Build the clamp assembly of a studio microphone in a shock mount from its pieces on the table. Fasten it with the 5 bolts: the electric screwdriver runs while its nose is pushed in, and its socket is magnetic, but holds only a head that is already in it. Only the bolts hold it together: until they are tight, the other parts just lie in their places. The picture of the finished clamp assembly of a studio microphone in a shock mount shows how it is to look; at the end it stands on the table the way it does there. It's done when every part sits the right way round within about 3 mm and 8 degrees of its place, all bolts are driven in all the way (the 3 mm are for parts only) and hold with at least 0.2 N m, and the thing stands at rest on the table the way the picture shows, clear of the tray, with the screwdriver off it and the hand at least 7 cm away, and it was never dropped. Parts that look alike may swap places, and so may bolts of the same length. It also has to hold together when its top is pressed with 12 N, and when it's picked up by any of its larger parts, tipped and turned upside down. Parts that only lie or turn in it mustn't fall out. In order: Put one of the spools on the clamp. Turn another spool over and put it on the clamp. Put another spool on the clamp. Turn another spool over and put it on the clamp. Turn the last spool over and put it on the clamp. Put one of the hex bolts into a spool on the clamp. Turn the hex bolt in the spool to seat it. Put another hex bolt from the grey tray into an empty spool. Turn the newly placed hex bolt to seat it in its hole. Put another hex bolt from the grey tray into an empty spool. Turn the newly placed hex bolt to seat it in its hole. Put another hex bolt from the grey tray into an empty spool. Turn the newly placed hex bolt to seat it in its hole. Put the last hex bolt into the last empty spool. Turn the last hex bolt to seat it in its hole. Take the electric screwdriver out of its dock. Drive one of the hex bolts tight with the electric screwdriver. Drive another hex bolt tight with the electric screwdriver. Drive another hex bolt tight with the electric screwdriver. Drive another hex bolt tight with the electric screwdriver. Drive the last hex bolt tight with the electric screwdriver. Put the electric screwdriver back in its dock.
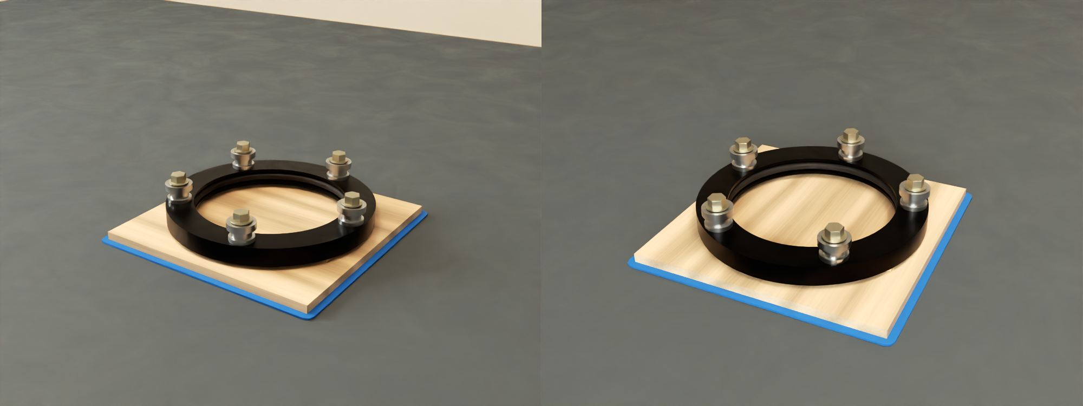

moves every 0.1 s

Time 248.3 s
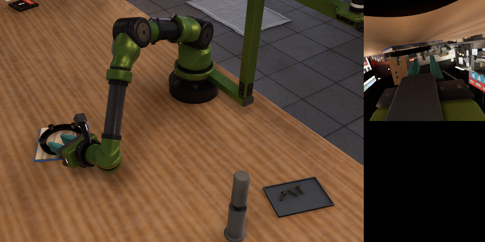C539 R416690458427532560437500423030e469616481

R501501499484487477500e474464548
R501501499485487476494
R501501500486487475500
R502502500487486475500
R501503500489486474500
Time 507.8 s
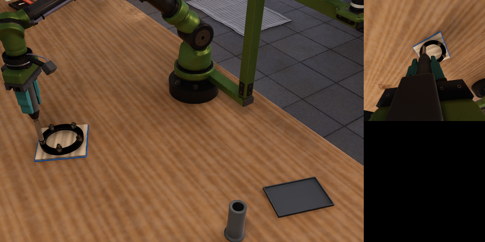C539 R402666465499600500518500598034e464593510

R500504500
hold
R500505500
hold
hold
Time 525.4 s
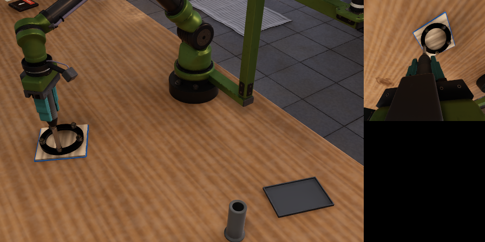C539 R416666458499600499518501598034e471588509

R500479501
R501479500501499500500
R505486497500498500500
R512488494500496501500
R521486489500494501500
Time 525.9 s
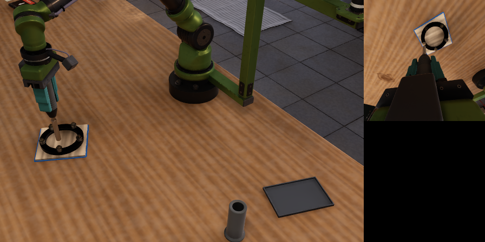C539 R417658458499600500516500599034e474586510

R531486484500491501500
R538488479500488501500
R545491475500487501500
R549494473500486501500
R551494474500486501500
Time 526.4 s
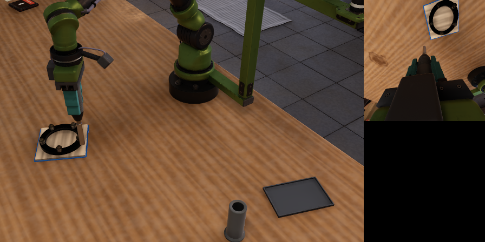C539 R440652445497600499494501600034e484581509

R550495476500486501500
R549496475500486501500
R549497474500485501500
R549495475499485501500
R549494475499486501500
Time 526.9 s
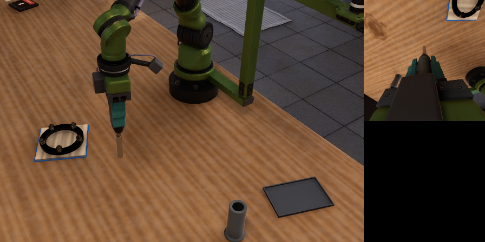C539 R467650432495600498467500594034e492580506

R547494475499486501500
R547496475499486501500
R548497473499486501500
R549496472499485501500
R549496473499485501500
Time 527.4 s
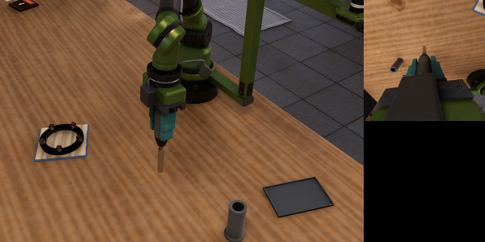C539 R493648418493600495443500582034e498583498

R549496473499486501500
R550496474499486501500
R550495475499486501500
R548495474498486501500
R544496474498487501500
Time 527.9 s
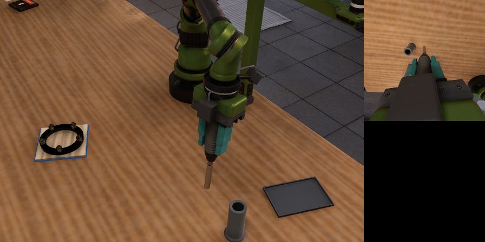C539 R519646404493599491424500565034e508592485

R537499478499488500500
R529500484499491500500
R519499489499495500500e509515488
R510499494499497500500
R503499497
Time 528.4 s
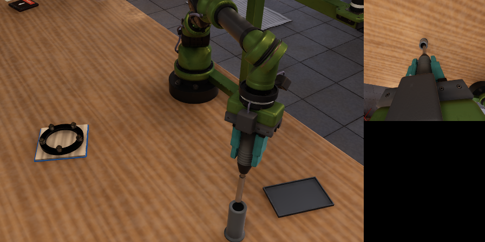C539 R533646396494599489415500553034e516601476

R501499499
hold
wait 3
R500500500
R500504499
R500508498501500500500
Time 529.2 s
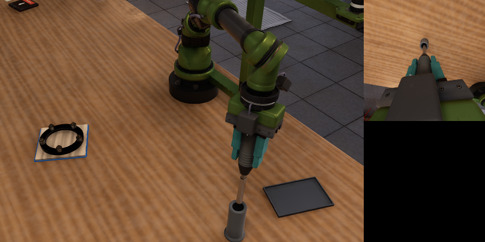C539 R533647396494599489415500553034e516602476

R499513498
R499517497502500499500
R498520496503500498500
R497521495504500497500
R497521495504500497500
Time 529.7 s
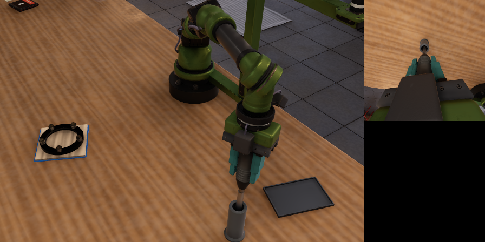C539 R532656394496600494415500553034e515607472

R498521496504500498500
R499520497503500498500
R499518498
R499515499501500499500
R499512500
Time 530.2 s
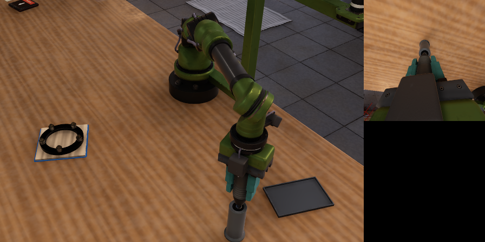C539 R532666392499600498415500553034e515613469

R499509500
R500507500
R501505500
R501504500
R500503500
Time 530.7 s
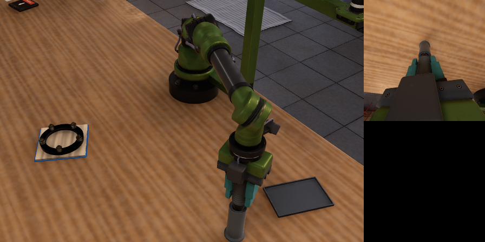C539 R531671392499600499415500553034e514614469

R500503501
hold
hold
R501500501501500499500
hold
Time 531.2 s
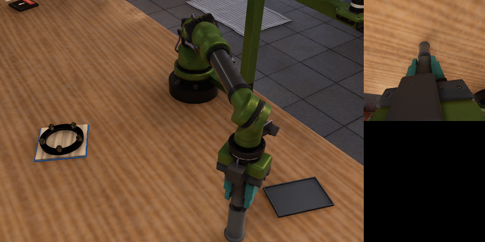C539 R531672392499600498415500553034e513614469

hold
R501501501501500500518
hold
hold
hold
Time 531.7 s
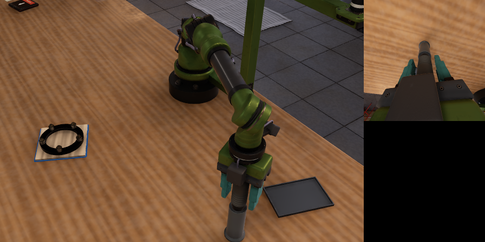C539 R531672392499600499415500553052e514614468

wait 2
R500499500
R500495500
R500490500499500500504
R500482501498500501500
R501475503498500502508
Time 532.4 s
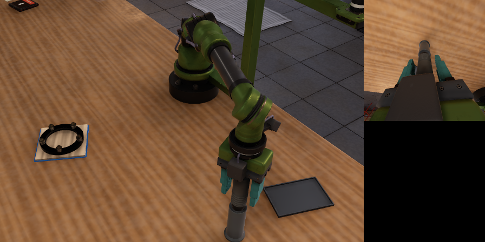C539 R531669393499600499415500553054e514612469

R502469504497500502500
R503465504495500503500
R503468505495500503500
R503475506496500503500
R502483504497500502500
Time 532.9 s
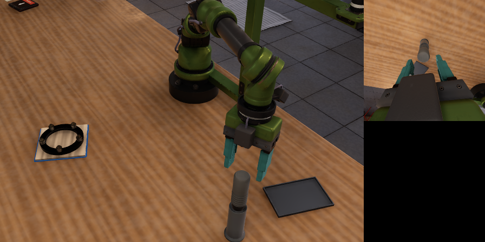C539 R533652395494599491415500553060e516603475

R502489503498500501505
R501495501
hold
R500500500500500500497
hold
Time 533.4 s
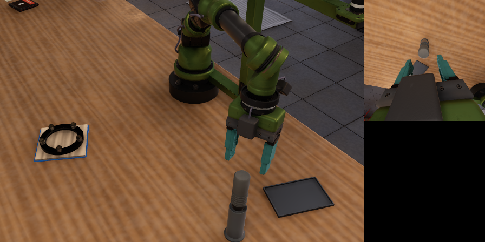C539 R533649396493599489415500553065e516601476

hold
hold
hold
hold
hold
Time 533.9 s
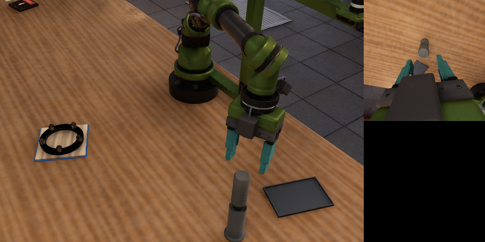C539 R533648396493599489415500553062e516601477

hold
hold
hold
hold
hold
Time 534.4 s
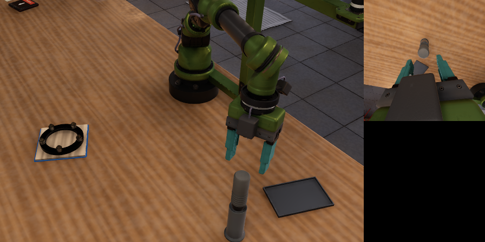C539 R533648396493599489415500553062e516601477

done
